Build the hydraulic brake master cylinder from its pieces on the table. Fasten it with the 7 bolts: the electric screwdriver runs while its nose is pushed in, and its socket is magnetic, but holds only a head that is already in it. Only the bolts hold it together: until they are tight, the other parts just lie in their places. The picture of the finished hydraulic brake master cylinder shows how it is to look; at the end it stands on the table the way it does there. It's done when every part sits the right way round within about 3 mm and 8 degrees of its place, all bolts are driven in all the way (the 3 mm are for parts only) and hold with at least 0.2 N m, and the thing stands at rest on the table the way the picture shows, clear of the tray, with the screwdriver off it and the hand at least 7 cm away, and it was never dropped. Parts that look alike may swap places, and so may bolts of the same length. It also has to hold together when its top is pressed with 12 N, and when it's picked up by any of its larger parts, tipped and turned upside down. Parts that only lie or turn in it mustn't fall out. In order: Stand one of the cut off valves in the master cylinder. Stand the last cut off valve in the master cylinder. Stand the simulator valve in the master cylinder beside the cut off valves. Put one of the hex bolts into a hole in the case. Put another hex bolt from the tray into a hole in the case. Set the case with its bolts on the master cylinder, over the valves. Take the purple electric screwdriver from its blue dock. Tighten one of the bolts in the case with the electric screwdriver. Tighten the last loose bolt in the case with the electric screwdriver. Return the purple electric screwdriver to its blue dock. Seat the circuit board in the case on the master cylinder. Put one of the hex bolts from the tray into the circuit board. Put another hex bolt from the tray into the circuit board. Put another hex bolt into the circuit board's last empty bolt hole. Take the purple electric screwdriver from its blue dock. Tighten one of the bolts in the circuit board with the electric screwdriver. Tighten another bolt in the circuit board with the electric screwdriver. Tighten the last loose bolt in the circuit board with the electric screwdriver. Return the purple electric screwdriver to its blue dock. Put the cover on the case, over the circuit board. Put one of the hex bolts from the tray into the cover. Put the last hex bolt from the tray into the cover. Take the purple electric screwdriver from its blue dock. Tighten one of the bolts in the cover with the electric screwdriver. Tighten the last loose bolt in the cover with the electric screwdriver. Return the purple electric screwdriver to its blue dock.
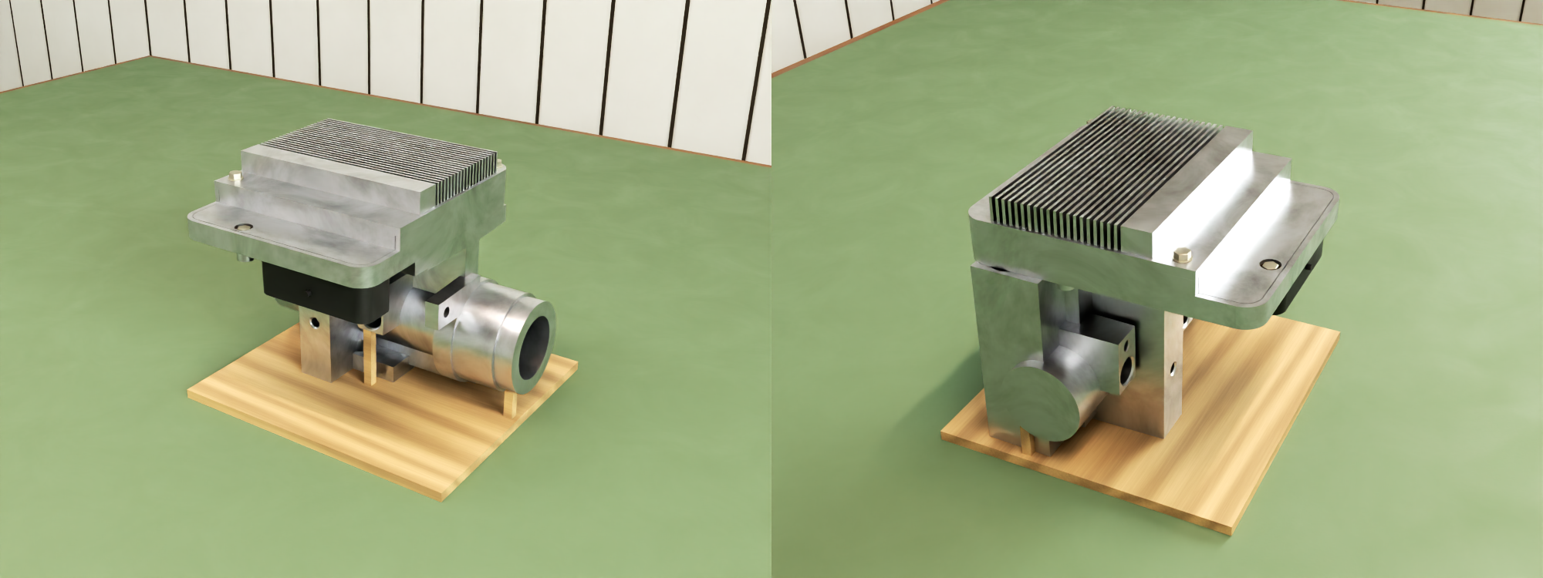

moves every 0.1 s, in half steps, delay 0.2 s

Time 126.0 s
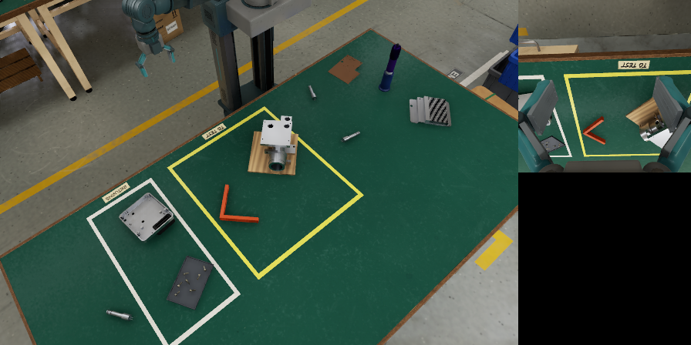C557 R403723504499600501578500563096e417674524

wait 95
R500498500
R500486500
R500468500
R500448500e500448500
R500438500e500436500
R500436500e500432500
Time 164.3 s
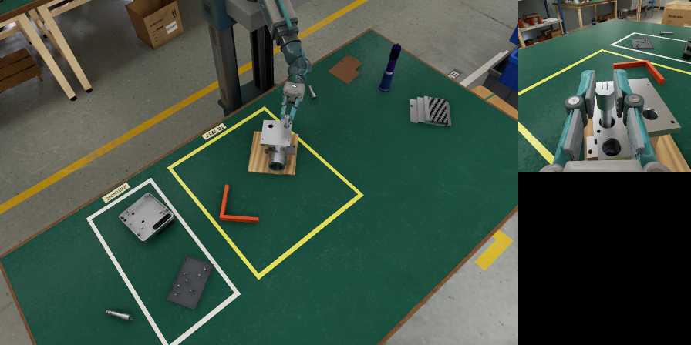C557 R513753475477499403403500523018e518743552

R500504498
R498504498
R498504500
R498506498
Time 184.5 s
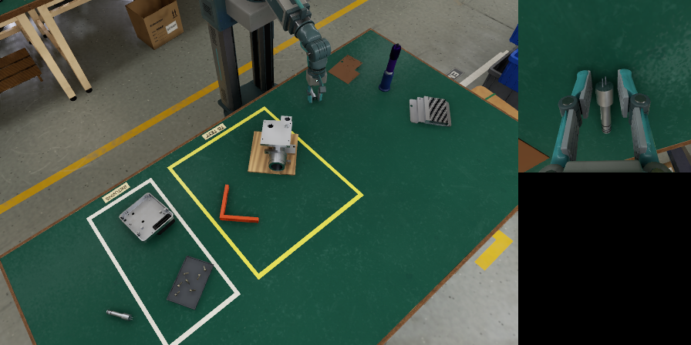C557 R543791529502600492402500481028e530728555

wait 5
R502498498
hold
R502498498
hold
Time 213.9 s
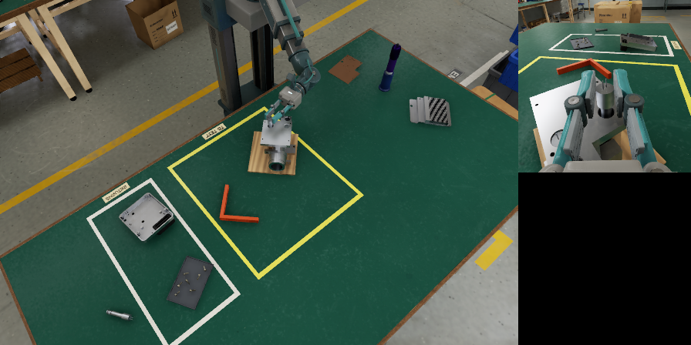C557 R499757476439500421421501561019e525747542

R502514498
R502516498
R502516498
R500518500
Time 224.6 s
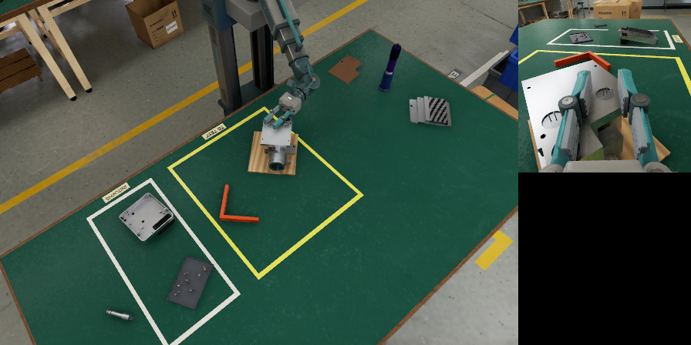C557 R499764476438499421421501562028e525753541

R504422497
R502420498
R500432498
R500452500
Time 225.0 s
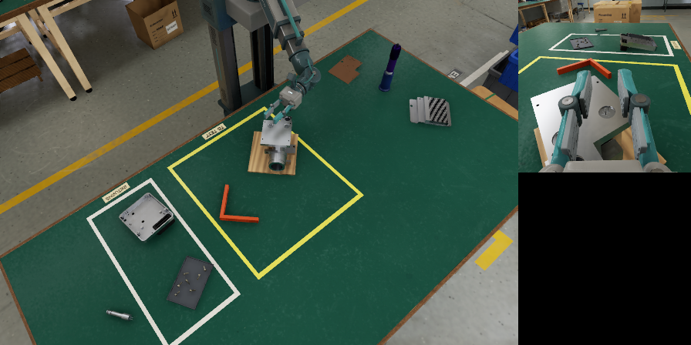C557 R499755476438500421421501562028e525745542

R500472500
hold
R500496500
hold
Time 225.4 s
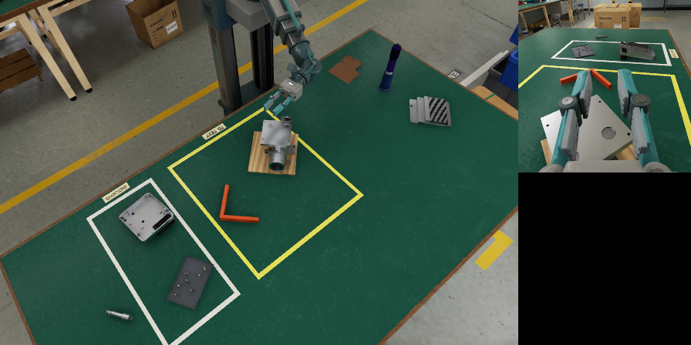C557 R500745476438500421421501562028e525738542

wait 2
B500498500
B500491500
B500482500
B500472500
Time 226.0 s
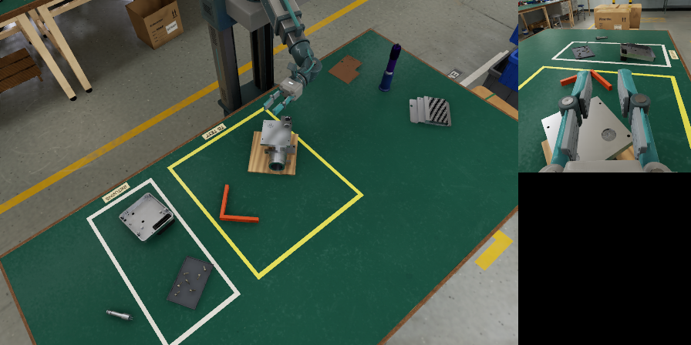C557 R500745476438499421421501562028e525737542

B500462499
B500454499
B500447500
B500441500
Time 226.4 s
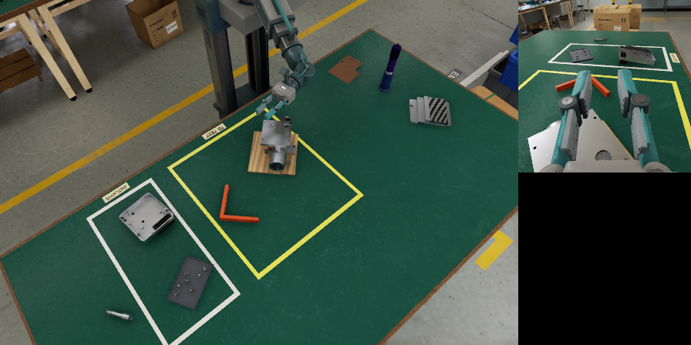C557 R491745469438499421421501562028e517737535

B500435499
B500432499
B500429499
B500429500
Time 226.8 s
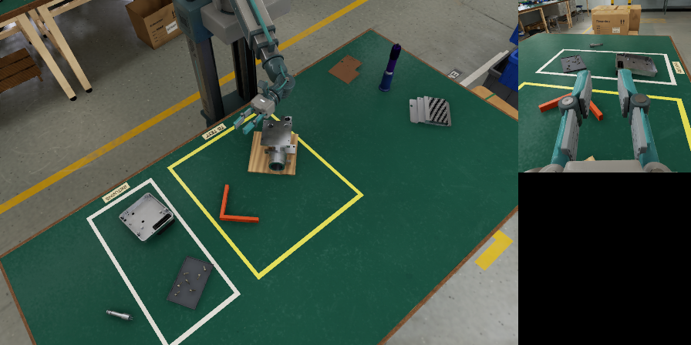C557 R475745456438499421421501562028e498737520

B500429500
B500431499
B501434499
B501438499
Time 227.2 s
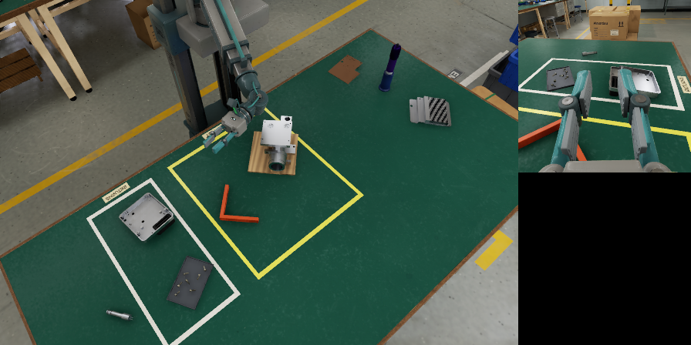C557 R448745435438500421421501562028e474737501

B500444500
B500451500
B500459500
B500468499
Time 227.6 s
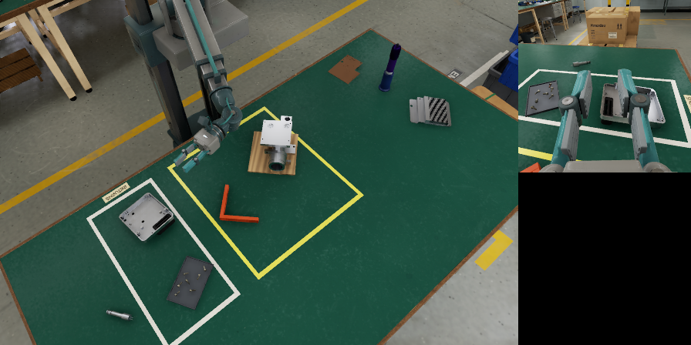C557 R430745420438500422422501562028e454737484

B500477500
B500486500
hold
hold
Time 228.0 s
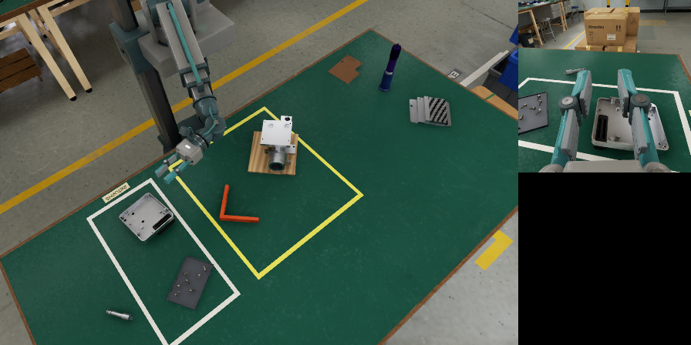C557 R417745409438500422422501562028e442737475

hold
hold
hold
hold
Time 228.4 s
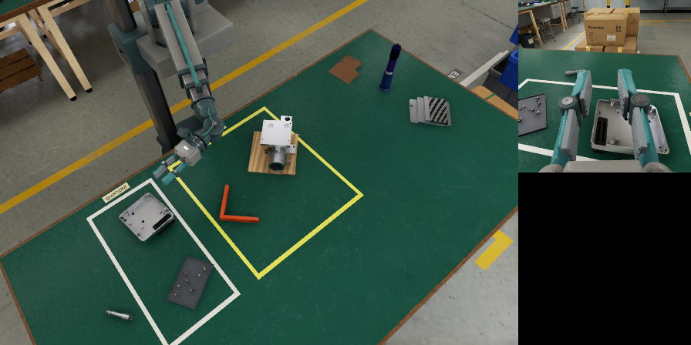C557 R415745408438499422422501562028e441737474

hold
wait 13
R500500498500500498500
R498502492496504491500
R497506482492508481500
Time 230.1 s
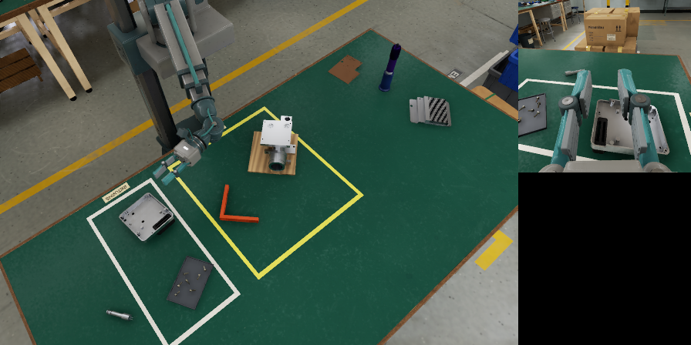C557 R415745408438499422422501562028e441737474

R495508473488512472500
R493510467485514464500
R493512465482516461500
R493514465482516459500
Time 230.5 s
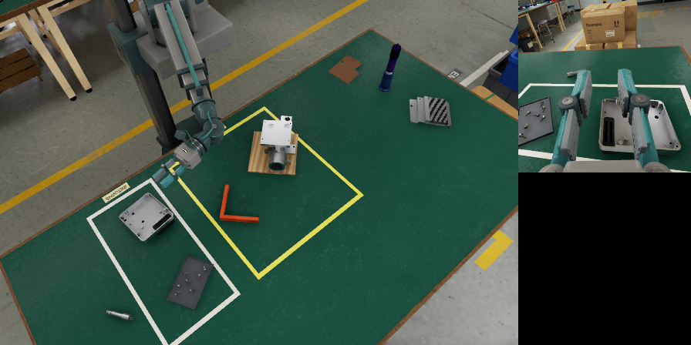C557 R415746405435503424425512565028e442737471

R493514465480518459500
R491512465480518459500
R491512463480520459500
R493512463480520459500
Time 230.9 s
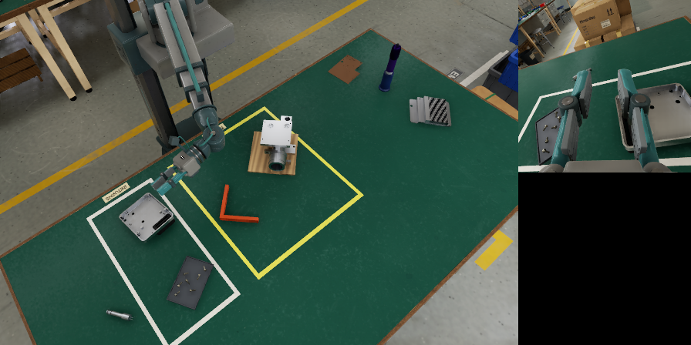C557 R413748400430509429435532569028e444736462

R493512465480520461500
R493512467480520461500
R493512467480522461500
R493514465478522461500
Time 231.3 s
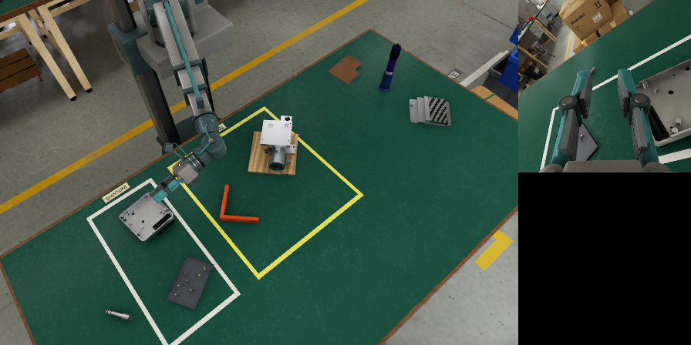C557 R412750394425519436455556570028e445734453

R495512462479524463500
R495512462479524463508
R495512462479524463500
R493514463479524463500
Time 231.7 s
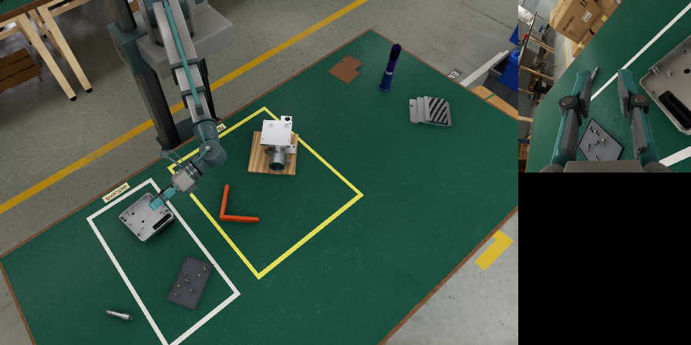C557 R411752388423528443477571566028e446731444

R493512463479524465500
R493512463479526465500
R495512462479526465500
R495512462479528465500
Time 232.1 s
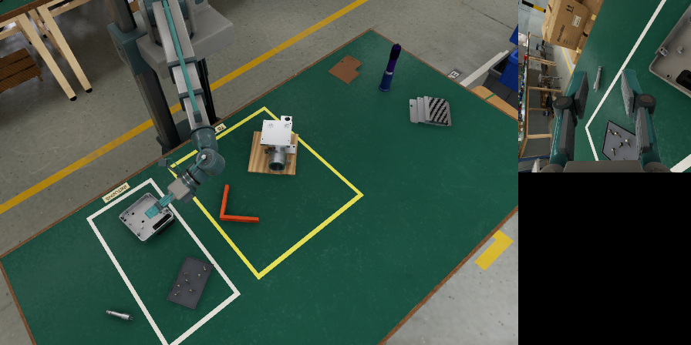C557 R410754382422537450501581558036e446729435

R495512462479528467500
R495512462479528467500
R495512464477530468500
R495512464477530468500
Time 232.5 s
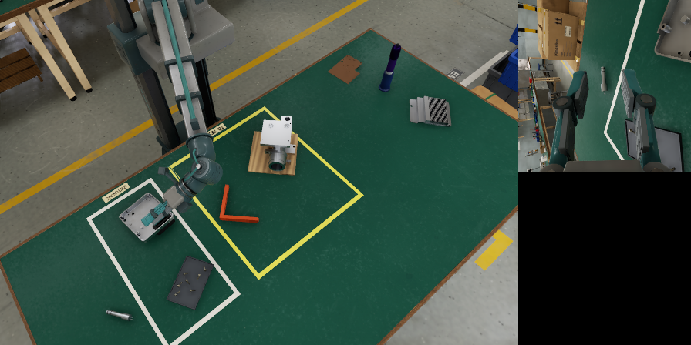C557 R409756377422545456522585548036e445727425

R495512464480530469500
R495514464480530469500
R495514464480532469500
R495514464480532469500
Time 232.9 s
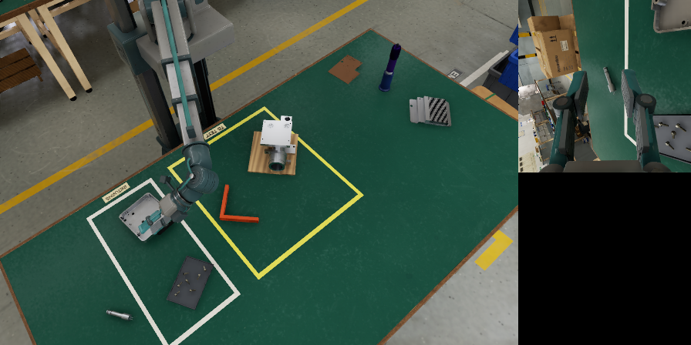C557 R408758370425555463546583530036e444724416

R495514464480532469500
R495514462480532471500
R495512462480534471500
R492512461482534471500
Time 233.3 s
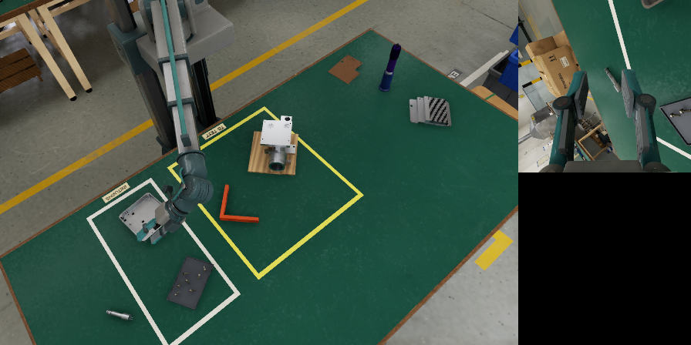C557 R407761364429563470564576510036e442722407

R493512463482536471500
R495514464482536473500
R497514462482536473500
R496514460482536473500
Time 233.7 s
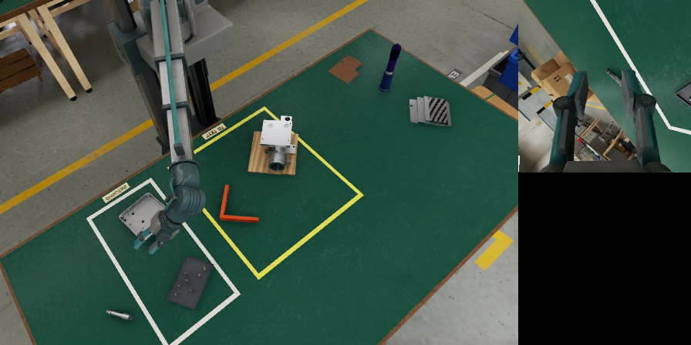C557 R406763358434571476575565489036e438720398

R494514460482536473500
R494512460484538472500
R497512462485538474500
R496512460485538474500
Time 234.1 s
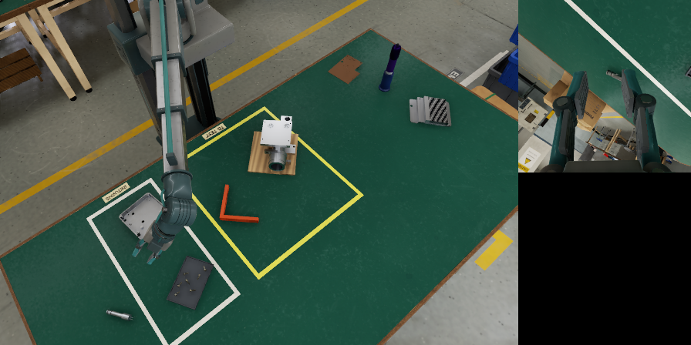C557 R405765352441579481579551467036e435719388

R495512462485538474500
R493512463487540474500
R493512465487540476500
R493512463487540476500
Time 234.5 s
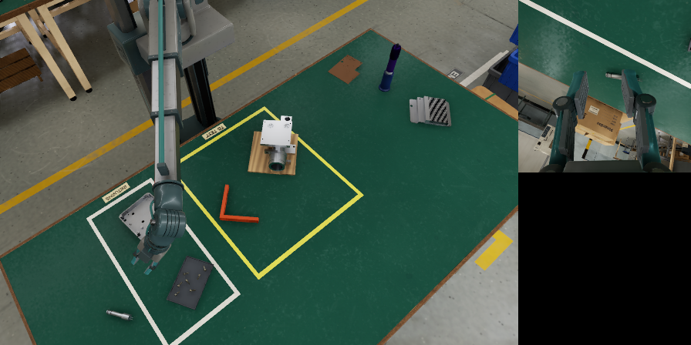C557 R405767345449585486576536447036e430718379

R495514462487540476500
R496514460489540476500
R498516460489540476500
R498514460491542475500
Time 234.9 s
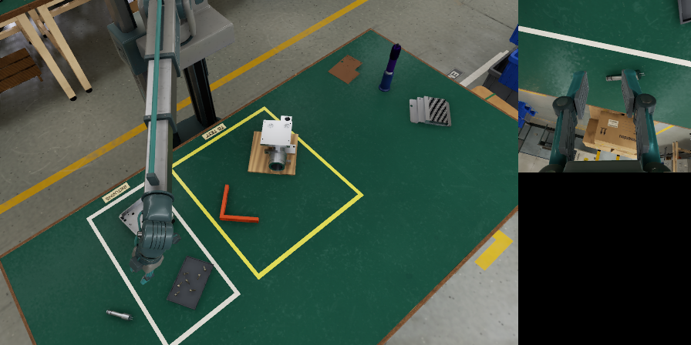C557 R404769339459591490566522428036e425717371

R496514460491542477500
R497514462491542477500
R497514462493542477500
R496512460493542477500
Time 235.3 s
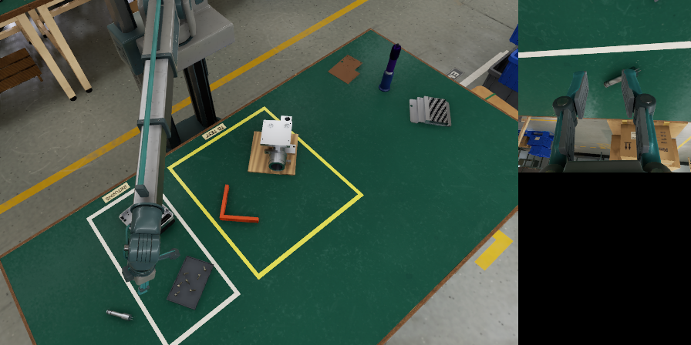C557 R403771334468594493552511415036e419716363

R494512458495542476500
R494510458495542476500
R494510458496542478500
R494510458496544478500
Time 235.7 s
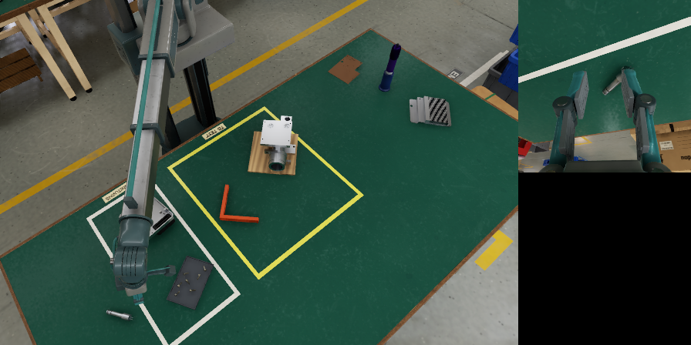C557 R403773327479598496531503405036e413717355

R495510456498544478500
R495512456500544478500
R496512458500542478500
R494512460500542478500
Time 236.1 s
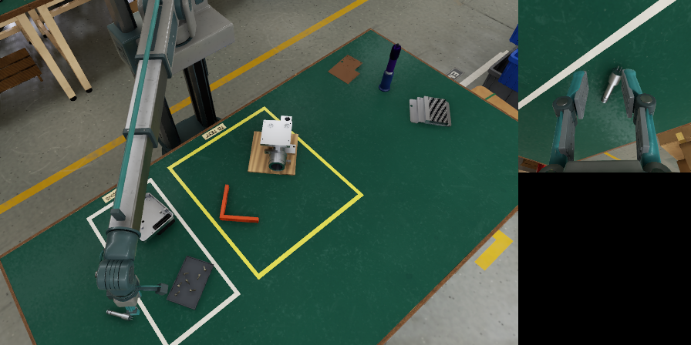C557 R401774320490599497507498400036e407717347

R493510465500538480500
R494510471500534482500
R498508480502522487500
hold
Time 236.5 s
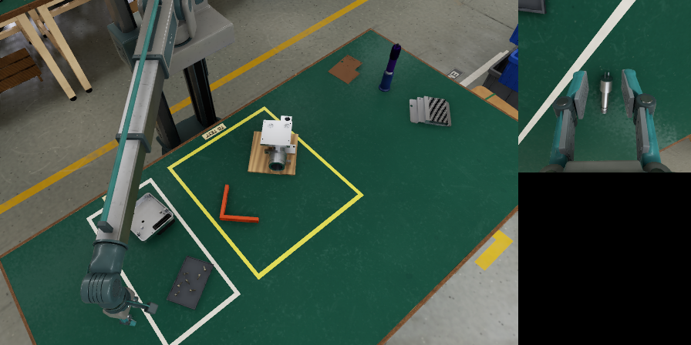C557 R400776313503600498481499402036e400719339

hold
hold
hold
hold
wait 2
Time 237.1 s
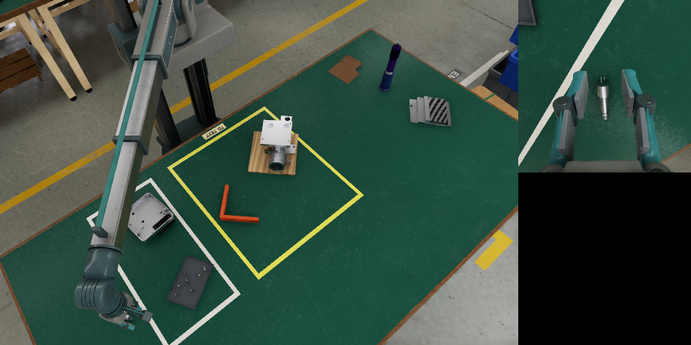C557 R400777311507600498474500403036e397720337

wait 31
R500500500500500500497
R494506501500500500507
R489516504500500500490
R476534511500500500496
R467550517
R467556517
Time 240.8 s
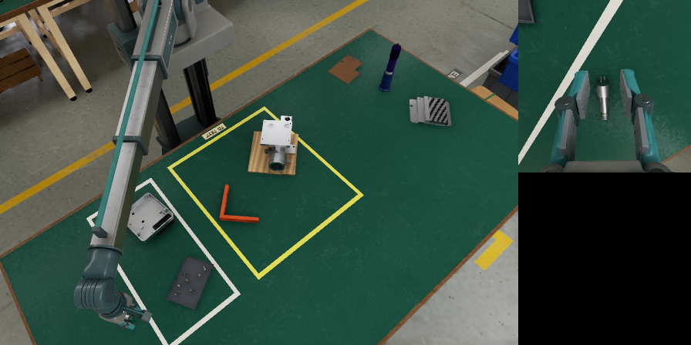C557 R399778311507600498474500403031e397720337

R476552513
R487544507
R492538502
R496528499
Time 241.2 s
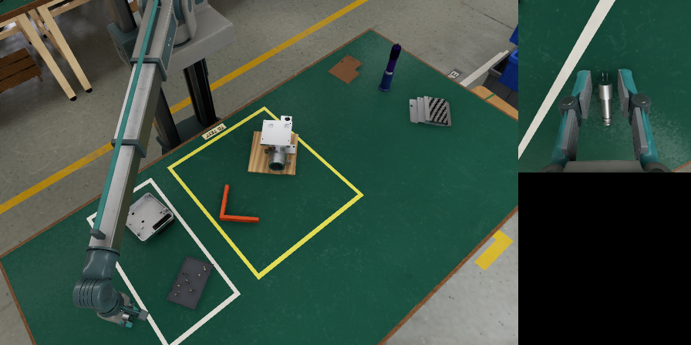C557 R394787314507600498474500403028e392727339

hold
R500506498
hold
hold
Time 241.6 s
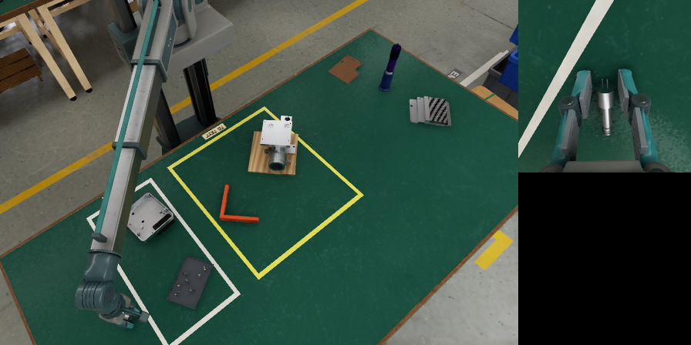C557 R394791314507600498474500403028e391732339

hold
hold
R500500500500500500472
hold
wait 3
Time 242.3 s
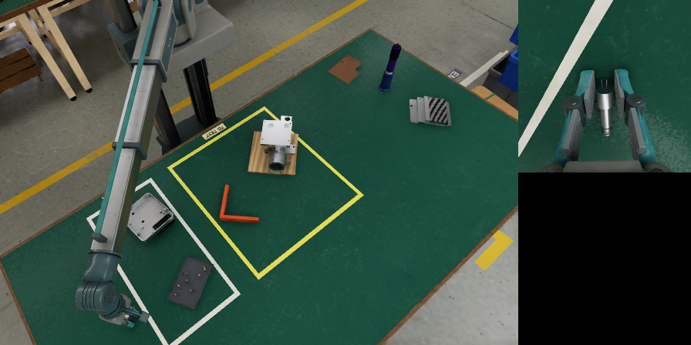C557 R394791313507600498474500403019e391732339

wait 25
R500498500
R500486500
R502470502
R504446507500498502500
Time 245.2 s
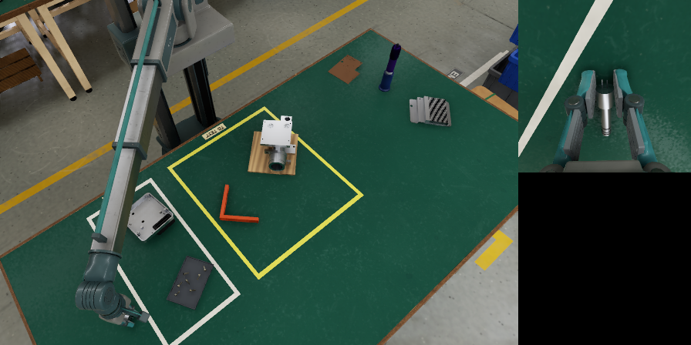C557 R394791313507600498474500403018e391732339

R507430515501492504500
R518434531502478508500
R529450545502466512500
R537466556503458514500
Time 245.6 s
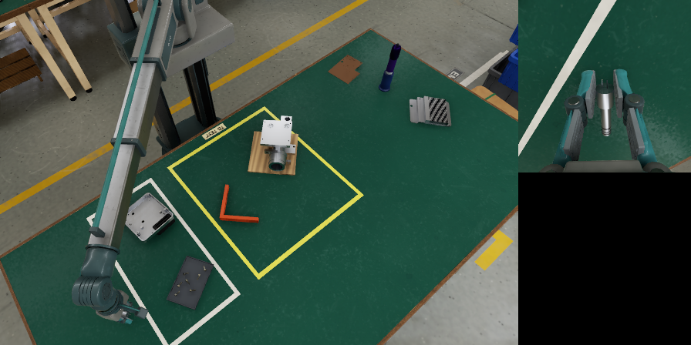C557 R394785314507600498475500403018e392726340

R541478561503454516500
R539484562503454516500
R543486561505454517500
R542486559505454517500
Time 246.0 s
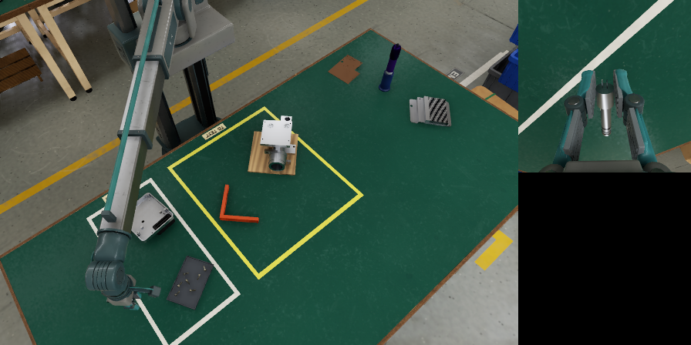C557 R399778322500600500496500400018e400720347

R542484557505454517500
R540484557505454517500
R538484558507454517500
R540484559507454515500
